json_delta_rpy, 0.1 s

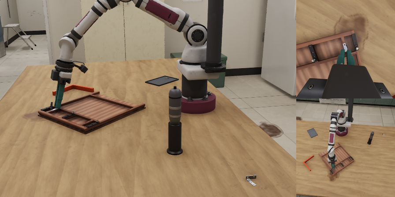R 536 -26 798, 26 5 -96, 37 -93 5, 6. Camera 360 1285 1254, -13 -94 -33, -99 14 -2

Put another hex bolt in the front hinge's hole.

{"arm": {"position": {"x": -0.3, "y": 0.0, "z": -1.2}, "grip": 0.05}}
